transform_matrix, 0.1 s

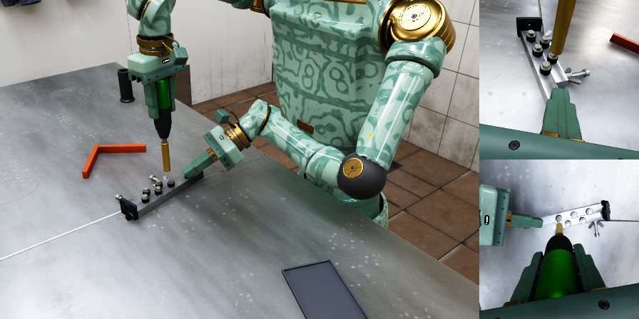R 542 -35 208, 0 0 -100, 97 25 0, 36. L 488 -37 33, 84 -23 -48, -26 -96 0, 0. Base. Camera 951 760 613, -52 -68 -51, -79 61 0
right matrix: -0.247 0.969 -0.002 0.542 0.969 0.247 0.001 -0.035 0.001 -0.002 -1.000 0.208; gripper: 0.036
left matrix: 0.466 -0.265 0.844 0.488 -0.129 -0.964 -0.231 -0.037 0.876 -0.001 -0.483 0.033; gripper: 0.000
base: 0.000 0.000 0.000

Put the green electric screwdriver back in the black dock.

right matrix: -0.247 0.969 -0.005 0.546 0.969 0.247 0.001 -0.070 0.002 -0.005 -1.000 0.225; gripper: 0.026
left matrix: 0.482 -0.265 0.835 0.487 -0.137 -0.964 -0.227 -0.037 0.865 -0.004 -0.501 0.027
